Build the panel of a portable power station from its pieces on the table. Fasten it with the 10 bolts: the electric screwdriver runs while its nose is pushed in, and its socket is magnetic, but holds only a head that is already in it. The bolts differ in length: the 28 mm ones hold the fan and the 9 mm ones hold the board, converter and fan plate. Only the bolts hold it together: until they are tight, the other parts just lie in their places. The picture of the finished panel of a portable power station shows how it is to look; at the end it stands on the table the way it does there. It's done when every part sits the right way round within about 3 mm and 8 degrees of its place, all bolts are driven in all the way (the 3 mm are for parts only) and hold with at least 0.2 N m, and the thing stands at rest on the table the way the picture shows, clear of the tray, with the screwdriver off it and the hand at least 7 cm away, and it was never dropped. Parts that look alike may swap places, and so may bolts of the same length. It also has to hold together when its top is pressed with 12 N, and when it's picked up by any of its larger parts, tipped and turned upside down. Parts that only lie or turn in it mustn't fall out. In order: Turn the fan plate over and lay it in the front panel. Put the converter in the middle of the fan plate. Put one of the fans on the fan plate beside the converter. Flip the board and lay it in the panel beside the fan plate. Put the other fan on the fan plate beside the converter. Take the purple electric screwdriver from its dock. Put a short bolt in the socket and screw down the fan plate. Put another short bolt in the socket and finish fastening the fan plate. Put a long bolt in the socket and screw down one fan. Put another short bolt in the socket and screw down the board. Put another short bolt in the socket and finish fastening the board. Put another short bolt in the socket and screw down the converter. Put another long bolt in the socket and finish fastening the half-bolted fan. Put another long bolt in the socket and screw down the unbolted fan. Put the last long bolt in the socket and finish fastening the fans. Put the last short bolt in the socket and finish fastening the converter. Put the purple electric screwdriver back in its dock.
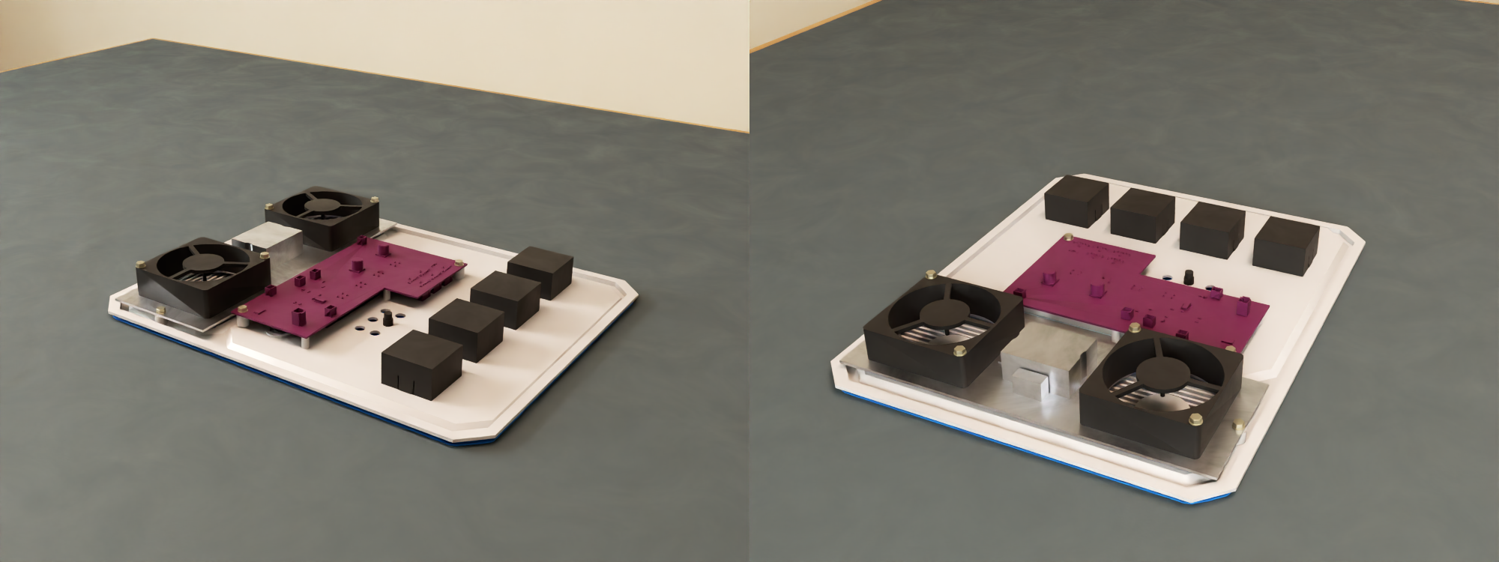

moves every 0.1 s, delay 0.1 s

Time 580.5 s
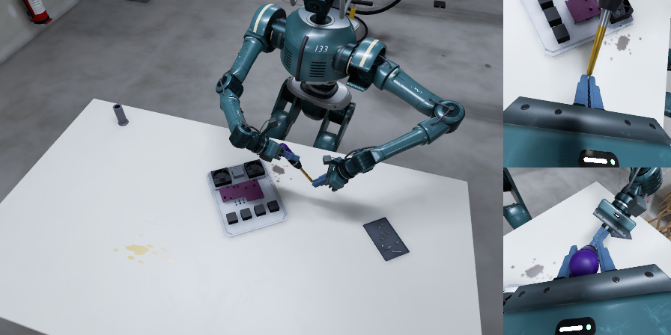C551 R537732447585553505536450421032e479714517 L556759437442580517532503595002e654692456

R501500498513516495500
R501499497518523494500
R501499497522527493500
R501499496523529492500
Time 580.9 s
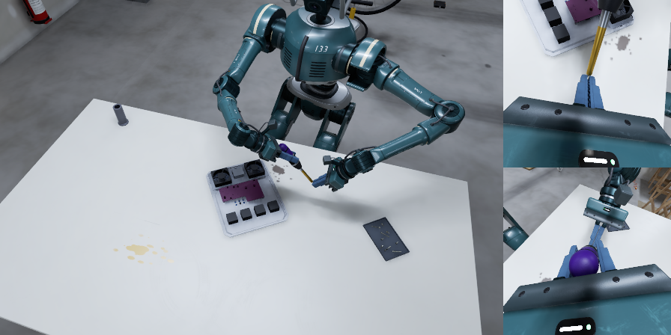C551 R538731446588547493510466406032e475718521 L555759437442580517532503595002e654692456

R500499496523529492500
R499499496523529492500
R499500496523528493500
R499500496522527493500e488503513
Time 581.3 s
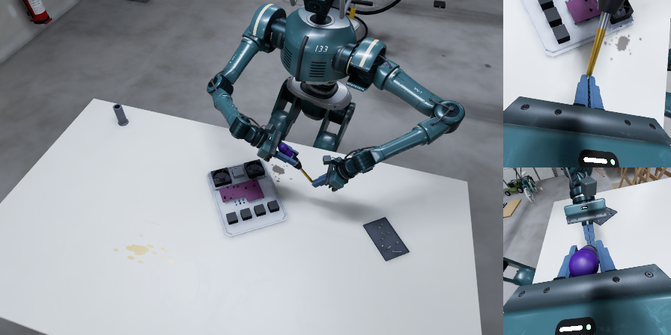C551 R538731444586543471468500405032e468723529 L555759437442580517532503595001e654692456

R499500498514517495500
R499500500502503499500
R500500500496495501500
hold
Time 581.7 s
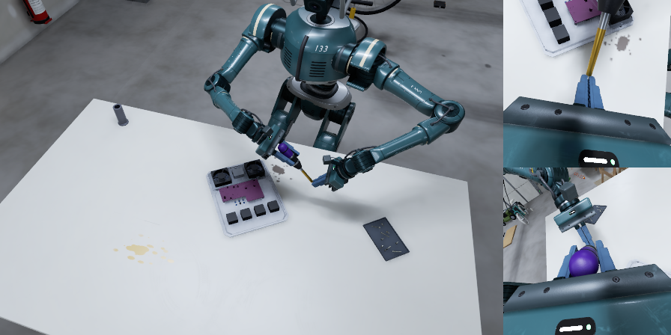C551 R538731444582543463453514413032e465724532 L555759437442580517532503595001e654692456

R501499500499499501500
hold
hold
R500500500
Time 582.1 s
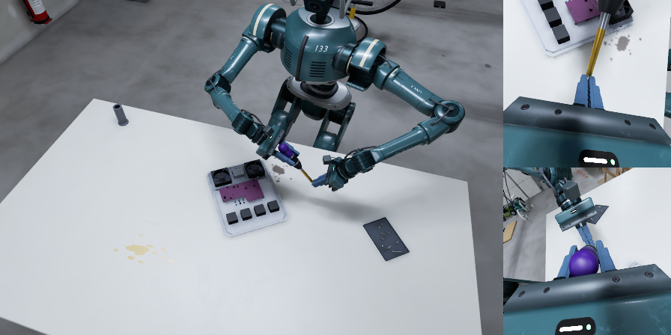C551 R538731444582544464455513412032e466724531 L555759437442580517532503595002e654692456

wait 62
L500500500500500500514
hold
hold
hold
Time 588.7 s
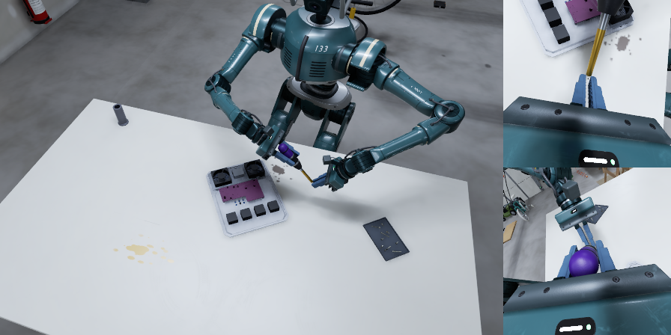C551 R538731444582544464454513412032e466724532 L555759437442580517532503595011e654692455

hold
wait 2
L502498500
R499498500 L506494498
R497496501 L512488496500499499500
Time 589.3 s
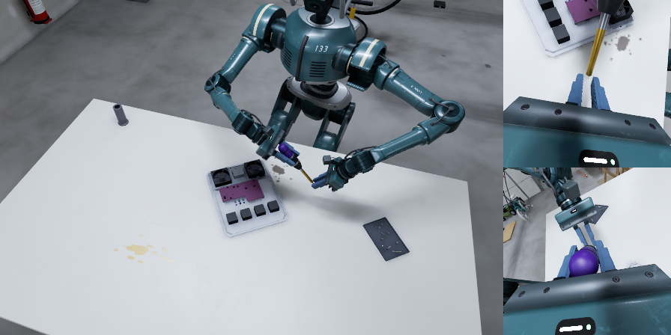C551 R538731444582544464454512412032e466724532 L556759437442580517532503595016e654692456

R491494502500500501500 L520488490502496497500
R481493505500499503500 L530494483504492493500
R468495506501498507500 L538503476505487489500
R456500507502497511500 L543509472506484486500
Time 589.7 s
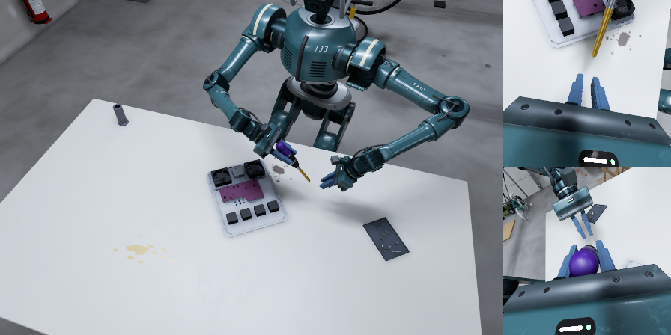C551 R534729445582545464455512412032e464722532 L564755433445582516527499596016e659691459

R448504507503497514500 L546513469506482485500
R445507508503497515500 L546514468506481485500
R443507509503496516500 L548514467505480484500
R444507510503495516500 L547513468504480484500
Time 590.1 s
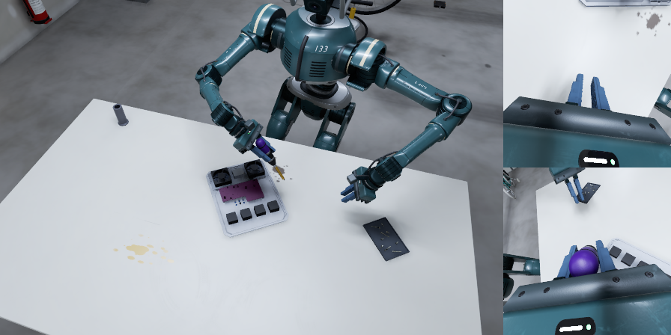C551 R514730448573561469457507410032e456714535 L582760420459591511501488599016e661690461

R443507510503495516500 L548513468503480485500
R444507509503496515500 L547512469502480486500
R444507509504496515500 L547512469501480486500
R442507508504495516500 L547512468500479485500
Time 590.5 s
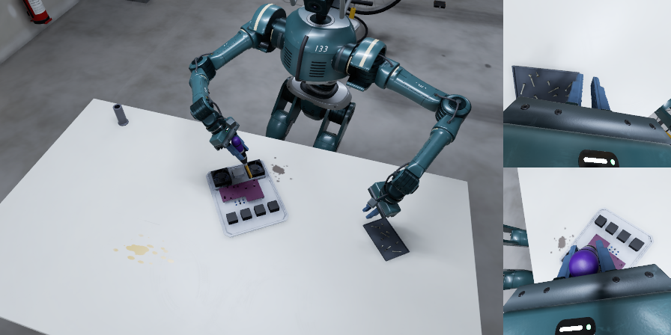C551 R490734452560577477462502408032e451706538 L602765407476597507470486594016e660691461

R446508508504495515500 L545513469499480486500
R453510507503496512500 L542514471498481488500e490500491
R464514506503497509500 L535517477498485490500
R480518503502498506500 L521521485498490493500
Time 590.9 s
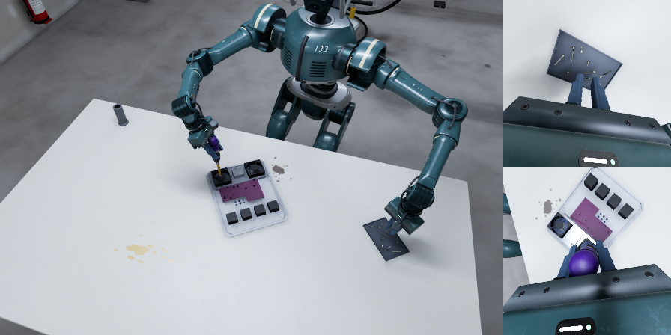C551 R468737456544589485468500405032e450699537 L621771394494600503442494581016e656692457

R492521501 L510523493498495496500
R498518500 L504519497
R499512500 L502512500
R500506500 L500505500500500500500
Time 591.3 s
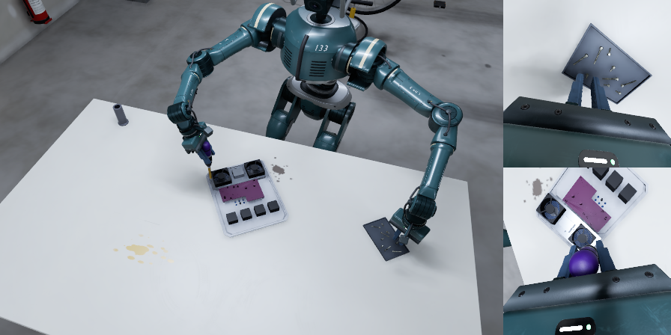C551 R462745457539591488470500405032e451701537 L627779390501600500434500575016e653694455

hold
hold
R500499500
hold
hold
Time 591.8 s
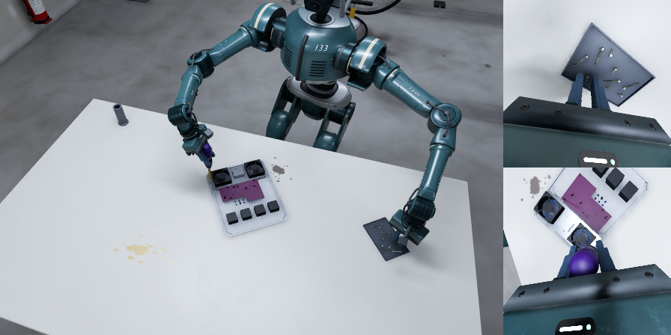C551 R462747456539591487470500405032e451702537 L627780390501600500434500575016e652694454

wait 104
R500500500 L500502500
R500501500 L500505500
R500502499 L500507500
R500502499 L500507500
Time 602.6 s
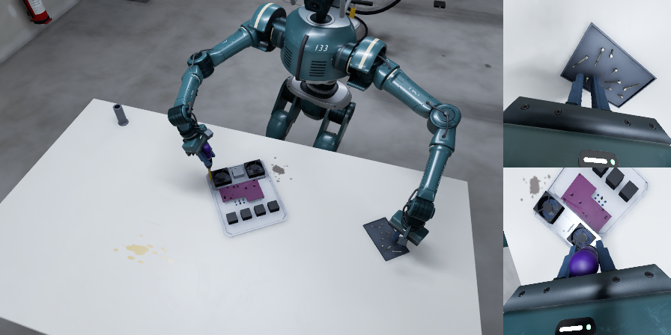C551 R462747456539591487470500405032e451702537 L627781390501600500434500575016e652694454

L500505500
R499500499 L500503500
hold
R501500499 L500501500
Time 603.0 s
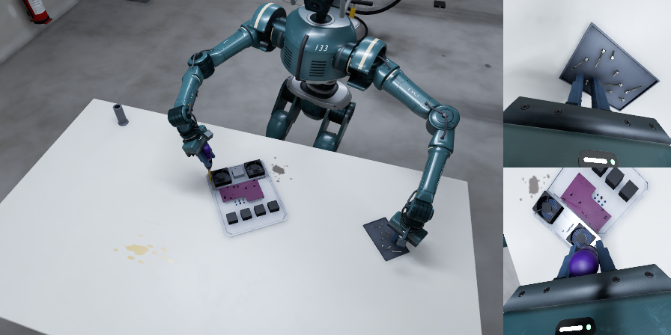C551 R462748456539591488470500405032e451702537 L627783390501600500434500575016e651695454

R502500500 L500501500500500500492
R502499501
R501499502
R499499502
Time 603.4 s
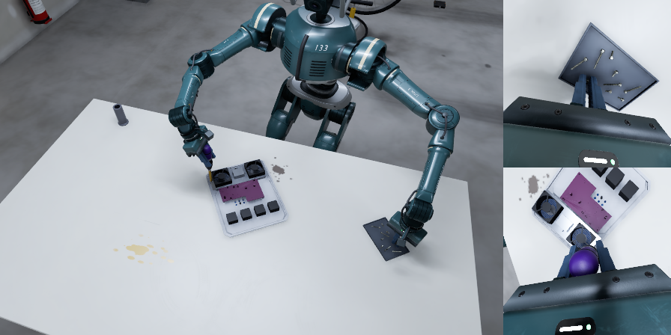C551 R462748456539591487470500405032e451702537 L627783390501600500434500575007e651695454

L500500499
R498500500 L499499499
L496498498
R500499500 L494498498
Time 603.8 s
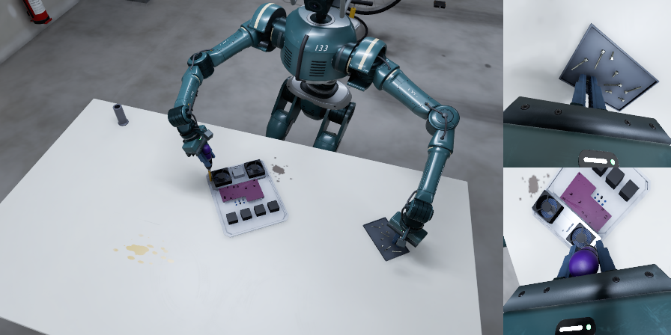C551 R462748456540591487470500405032e451702537 L627783390501600500434500575007e651695454

R501499500500500501500 L494499498
hold
L499500500500500500506
hold
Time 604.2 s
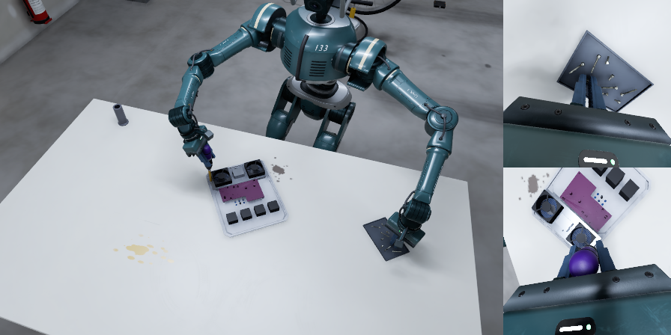C551 R462748456539591487470500405032e451702537 L625783389501600500434500575007e650695453

hold
hold
L501500500
L502499501
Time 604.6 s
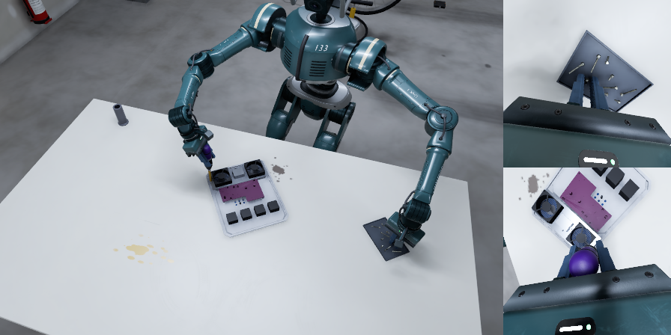C551 R462748456539591487470500405032e451702537 L625783389501600500434500575013e650695453

L504498503
L506497506
L506497506
hold
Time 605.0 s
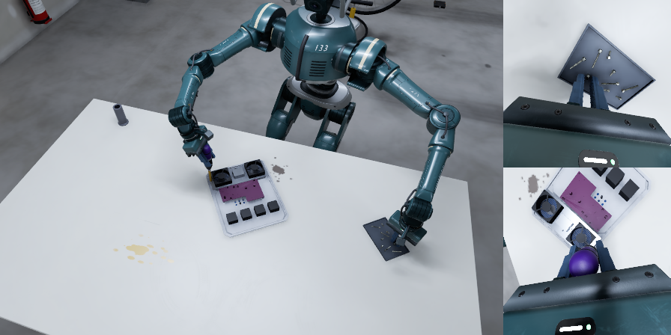C551 R462748456539591487470500405032e451702537 L626782391501600500434500575013e652695454

hold
hold
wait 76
R500500500 L501502500
R500501499 L501504500
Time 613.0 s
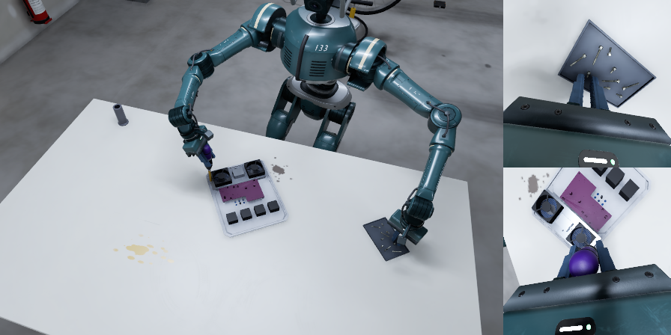C551 R462748456539591487470500405032e451702537 L627782391501600500434500575013e653694455

R500502499 L501506500
L500505500
R500500500
R501501500
R500501501
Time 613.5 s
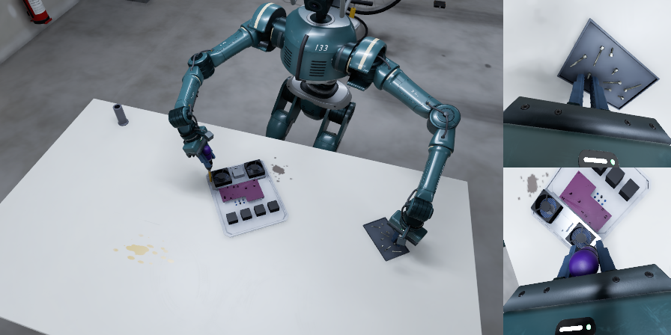C551 R462749456539591487470500405032e451703537 L627783391501600500434500575013e652695454

L500502500500500500495
R499502500
R500503500
R500506500
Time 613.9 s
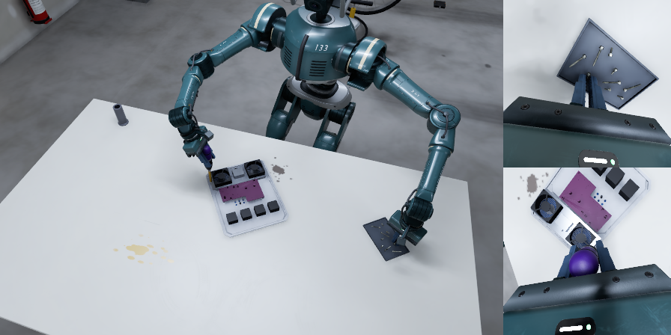C551 R462749456539591487470499405032e451703537 L627783391500600500434500575005e652695454

R500507500 L500502500500500500495
R500507500
R501507500
hold
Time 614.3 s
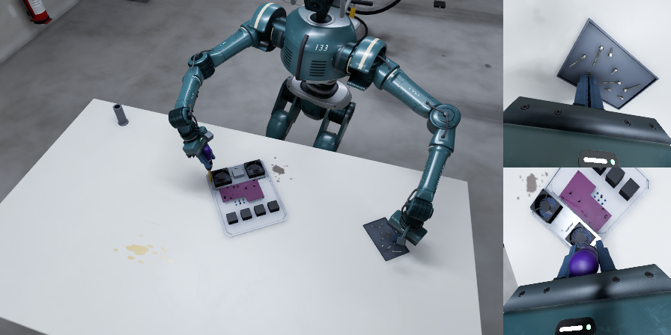C551 R462750456539591487470499405032e451703537 L627783391500600500434500575002e652695454

hold
R500506500
hold
hold
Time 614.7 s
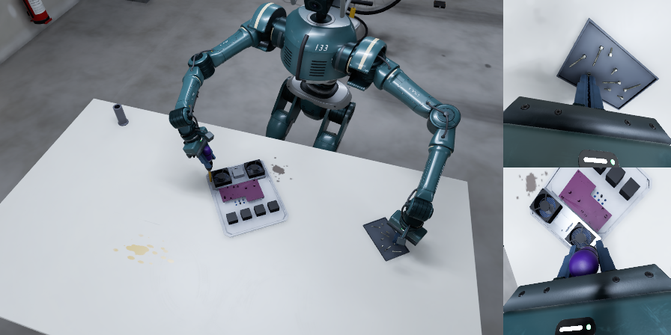C551 R462750456539591487470499405032e451703537 L627783391500600500434500575002e652695454

hold
hold
hold
hold
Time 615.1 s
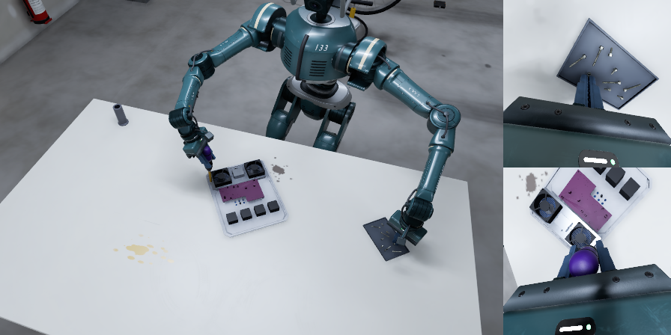C551 R462750456539591487470499405032e451703537 L627783391500600500434500575002e652695454

hold
R500506500
hold
hold
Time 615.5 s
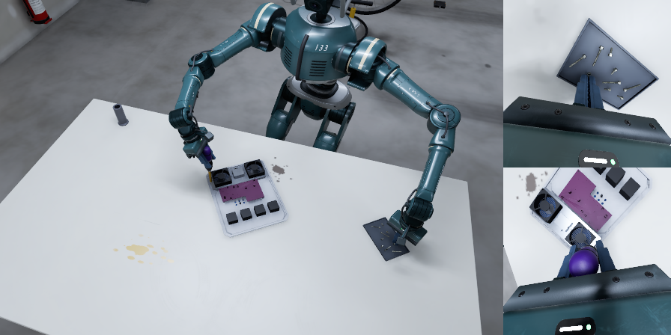C551 R462750456539591487470499405032e451703537 L627783391500600500434500575002e652695454

R501506500
hold
hold
R500506501
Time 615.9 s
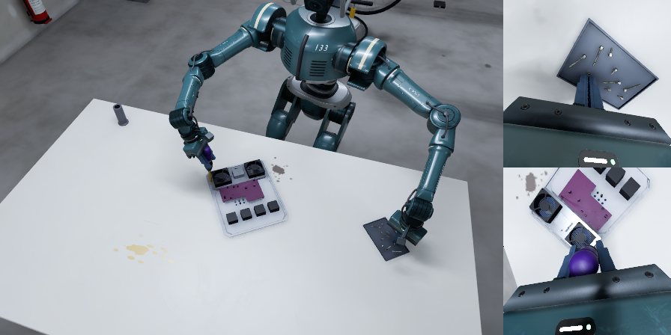C551 R462751456539591487470499405032e451703537 L627783391500600500434500575002e652695454

hold
hold
hold
R500506500
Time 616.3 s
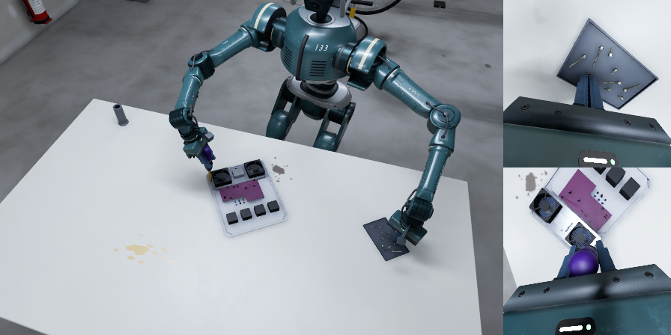C551 R462751456539591487470499405032e451703537 L627783391500600500434500575002e652695454

hold
hold
R501506500
hold
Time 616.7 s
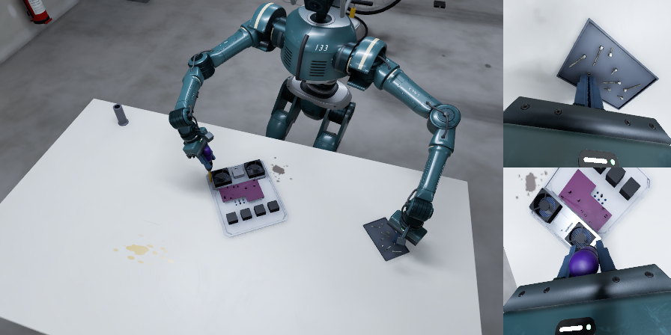C551 R462751456539591487470499405032e451703537 L627783391500600500434500575002e652695454

hold
R500506500
hold
hold
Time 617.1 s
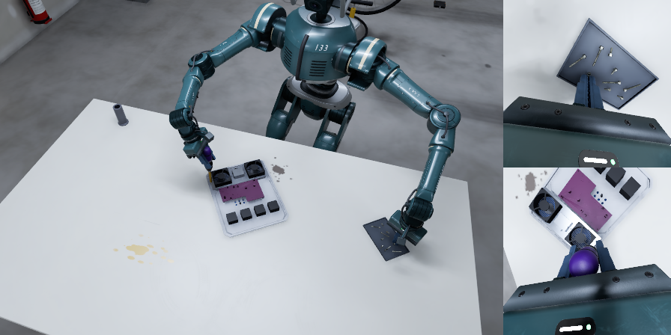C551 R462751456539591487470499405032e451703537 L627783391500600500434500575002e652695454

hold
hold
hold
hold
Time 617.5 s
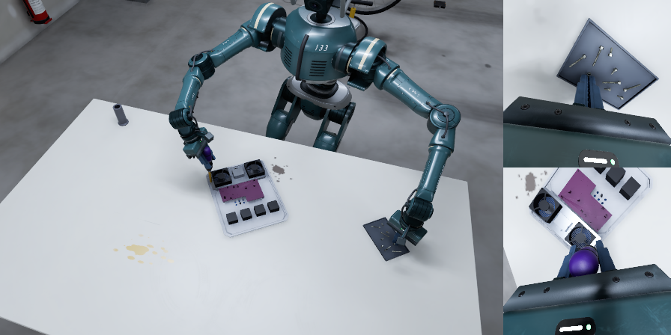C551 R462751456539591487470499405032e451703537 L627783391500600500434500575002e652695454

hold
hold
hold
hold
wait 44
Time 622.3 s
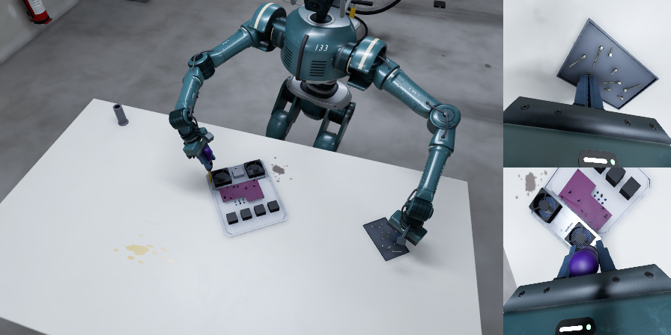C551 R462751456539591487470499405032e451703537 L627783391500600500434500575002e652695454

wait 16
L501501500
R501503500 L501497500
R500498500 L498491501500501500500
R500490501 L490483505501505502500
R502481500500500499500 L481480512503510505500
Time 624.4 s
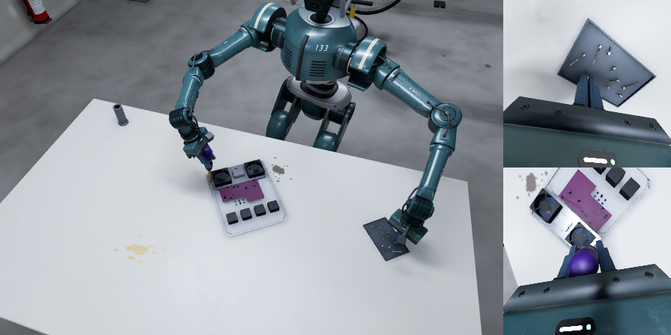C551 R462750456539591487470500405032e451703537 L626781392500600500435500576002e653694455

R509470499499501498500e498494499 L469480520505515508500
R520469497499503495500 L459483526506520510500e503495502
R533476495498507491500 L453485529506522512500
R544481492497509488500 L451485529505522513500
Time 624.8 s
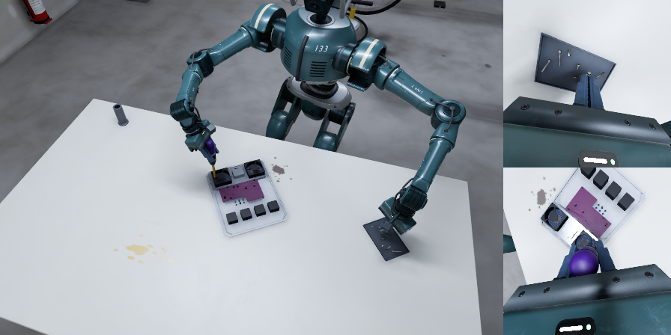C551 R468740455543589485467500406032e450701537 L613773400490599508455488589002e656693457

R551487492498509486500 L452486530504522514500
R554487492498509485500 L452485530503523515500
R554487493498510485500 L452485531502522515500
R554486493498510484500 L451484531501522516500
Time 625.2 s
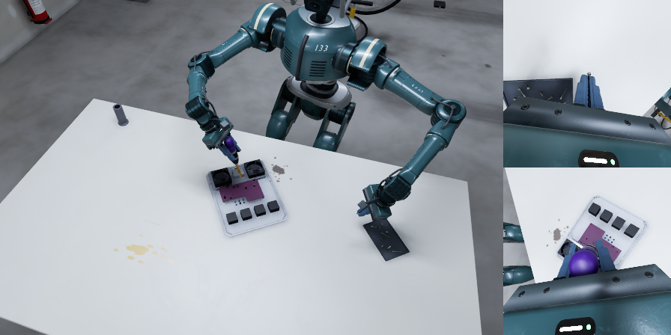C551 R489734452557579475454505411032e451705538 L592767413474595519490478597002e655692456

R553487492498509484500 L452484531501521516500e494499495
R553488491499508484500 L452484531500521517500
R551487491499508484500 L452484530499520518500
R550487492499508483500 L455487529499518517500
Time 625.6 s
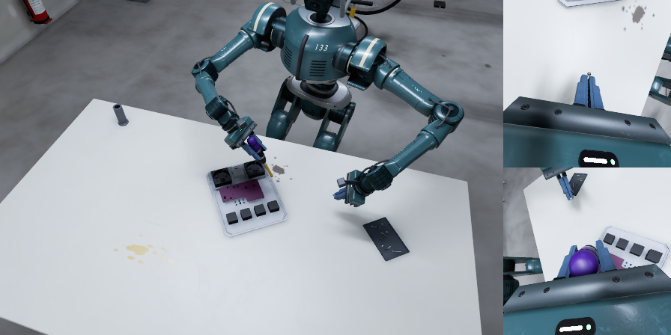C551 R511729448569564465445514418032e454711537 L572760426460587529524479595002e653692455

R549490493499507484500 L461493525499515514500
R545494493499505487500 L469499520499510510500e489502492
R535501494500503491500 L480504514499505506500
R523506496500502495500 L490506507
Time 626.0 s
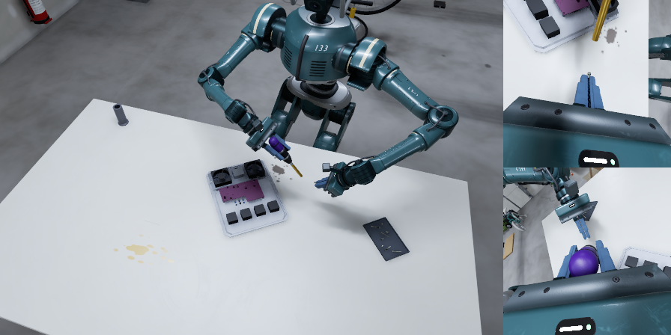C551 R531726445577548458442525423032e459718535 L557758436452580536545487588002e648694451

R513506497 L497505504500501501500
R506505499
hold
hold
